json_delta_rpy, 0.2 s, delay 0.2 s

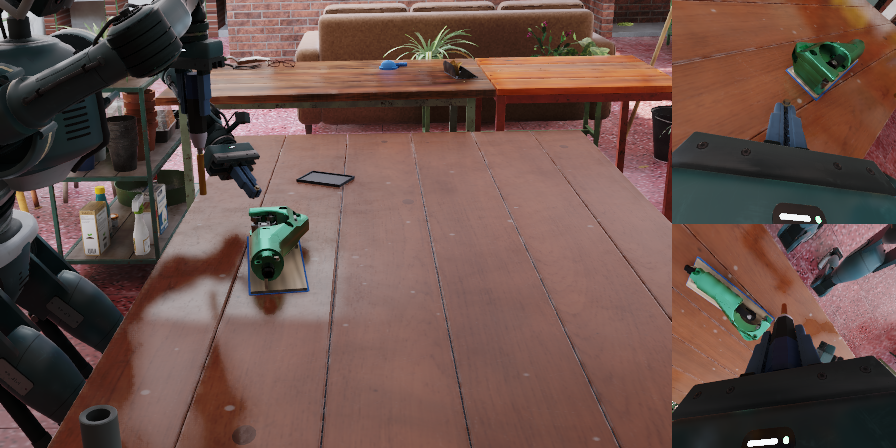R 331 -2 264, 0 0 -100, -88 47 0, 31. L 406 149 57, 55 -65 -53, -71 -70 12, 4. Base. Camera 631 -1541 591, -3 94 -34, 100 2 -2

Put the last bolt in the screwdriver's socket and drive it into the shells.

{"right": {"grip": 0.00}, "left": {"position": {"x": -11.6, "y": -19.3, "z": -0.1}, "rotation": {"roll": -2.6, "pitch": -2.6, "yaw": -7.0}, "grip": 0.00}}
